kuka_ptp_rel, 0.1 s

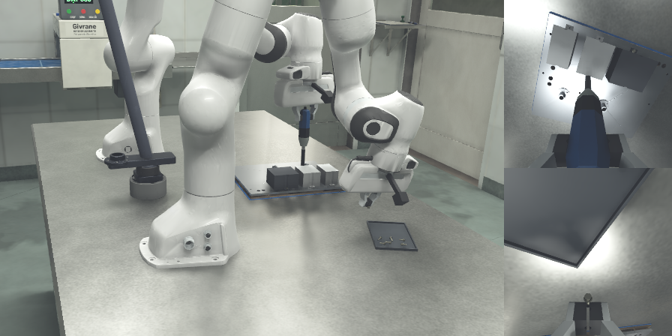R joints -25 18 22 145 8 31 -108, 474 -355 58, -19 19 -96, -98 -15 16, 2. L joints 59 11 -13 127 9 40 -37, 448 -42 203, 0 -7 -100, -97 -24 2, 30. Camera -304 -1487 591, 36 88 -32, 93 -37 3

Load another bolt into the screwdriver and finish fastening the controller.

R: PTP_REL {A1 0.73, A2 0.08, A3 -0.34, A4 -0.93, A5 2.26, A6 2.88, A7 6.10}
R: GRIP(4.1)
L: PTP_REL {A1 -0.01, A2 0.05, A3 0.00, A4 -0.17, A5 -0.01, A6 0.12, A7 0.02}
L: GRIP(0.0)
